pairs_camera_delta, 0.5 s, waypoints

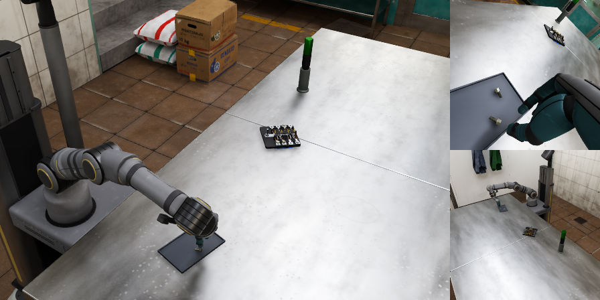R -52 220 1178, -13 77 63, 45 -52 73, 10, tips 13 23 105, 12 55 106, 6 37 62. Base. Camera 949, 1 -79 -61

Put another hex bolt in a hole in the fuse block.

position x=+4 y=+17 z=+17 rotation rx=+0.1 ry=-5.0 rz=-3.8 thumb thumb_x=+0 thumb_y=+0 thumb_z=+0 index index_x=+0 index_y=+0 index_z=+0 | base forward=+0 left=+0 turn_left=+0.0
